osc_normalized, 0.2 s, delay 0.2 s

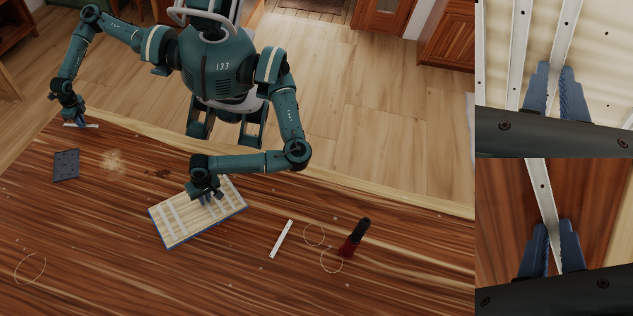R 251 -550 14, 0 0 -100, -97 -24 0, 13. L 438 95 22, 0 0 -100, 76 -65 0, 13. Base. Camera 978 407 1072, -57 -20 -80, -32 95 -1

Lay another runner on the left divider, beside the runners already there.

[0.000, 0.000, 0.000, 0.000, 0.000, 0.000, 0.87, 0.000, 0.000, 0.000, 0.000, 0.000, 0.000, 0.54, 0.000, 0.000, 0.000]
